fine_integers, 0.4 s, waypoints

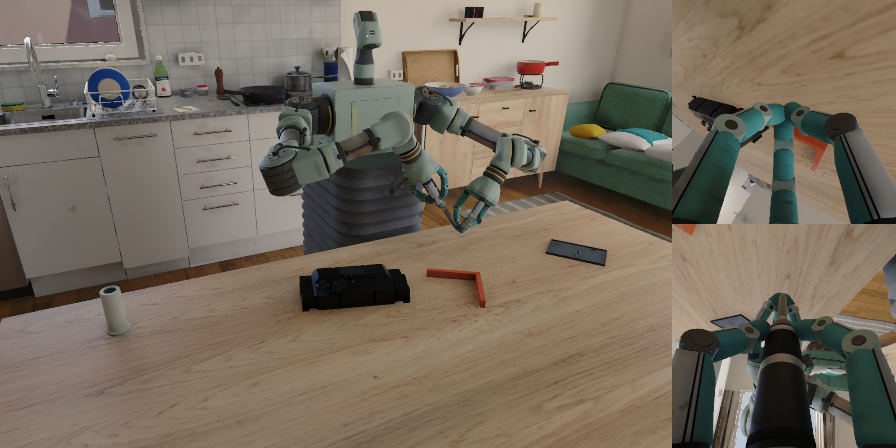R 427 11 177, 0 58 -82, -93 30 20, 24, tips 0 -22 146, 17 8 145, -17 8 145. L 430 96 79, 0 -58 -82, 1 82 -58, 0, tips 0 7 147, 4 -3 146, -4 -3 146. Base. Camera 1375 -708 625, -83 38 -41, 42 91 -1
42723,1110,17750,-15296,22318,7039,2357,0,-2152,14563,1715,826,14526,-1687,830,14539,43010,9596,7927,-108,-29907,9520,0,0,692,14715,429,-302,14608,-408,-281,14619,0,0,0

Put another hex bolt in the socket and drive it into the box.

42801,1288,17400,-15299,22320,7032,880,0,84,13396,-487,-870,13011,523,-1040,12929,43016,9601,7958,-108,-29907,9519,1391,0,-1070,13676,-1453,823,13184,1556,858,13169,2,-7,-1
